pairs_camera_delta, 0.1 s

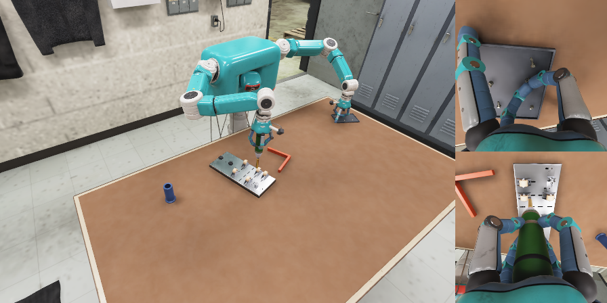R 137 -33 1098, -4 77 64, -100 1 -7, 28, tips 0 -21 122, 22 0 122, 0 20 123, -19 0 122. L 725 -228 1647, 0 76 65, -81 -37 45, 0, tips 0 5 111, 86 0 116, 0 -6 111, -86 0 117. Base. Camera 895, 0 -76 -65

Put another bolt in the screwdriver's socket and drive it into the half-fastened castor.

R: position x=+0 y=-1 z=-1 grip=-15 thumb thumb_x=+0 thumb_y=+31 thumb_z=-21 index index_x=-43 index_y=-6 index_z=-38 middle middle_x=+1 middle_y=-41 middle_z=-35 ring ring_x=+40 ring_y=-6 ring_z=-33 | L: position x=+0 y=-10 z=-8 thumb thumb_x=+0 thumb_y=-6 thumb_z=-4 index index_x=-6 index_y=+0 index_z=+3 middle middle_x=+0 middle_y=+10 middle_z=-7 ring ring_x=+6 ring_y=+0 ring_z=+3 | base forward=+0 left=+0 turn_left=+0.0
